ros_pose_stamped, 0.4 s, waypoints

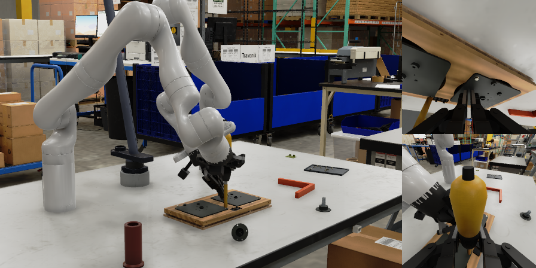R 462 -44 916, -44 76 -48, 86 50 0, 31. L 392 18 813, 44 25 -87, -49 87 0, 5. Camera 1469 -1156 1275, -69 70 -18, 71 71 1
right_pose: {position: {x: 0.4617, y: -0.0441, z: 0.9156}, orientation: {x: -0.429, y: -0.747, z: -0.254, w: 0.439}}
right_gripper: {position: 0.0308}
left_pose: {position: {x: 0.3924, y: 0.0181, z: 0.8126}, orientation: {x: -0.245, y: 0.934, z: 0.066, w: 0.251}}
left_gripper: {position: 0.0052}

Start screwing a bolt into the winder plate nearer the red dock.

right_pose: {position: {x: 0.4603, y: -0.0450, z: 0.9095}, orientation: {x: -0.430, y: -0.748, z: -0.253, w: 0.438}}
right_gripper: {position: 0.0000}
left_pose: {position: {x: 0.3913, y: 0.0200, z: 0.8047}, orientation: {x: -0.244, y: 0.935, z: 0.069, w: 0.249}}
left_gripper: {position: 0.0069}
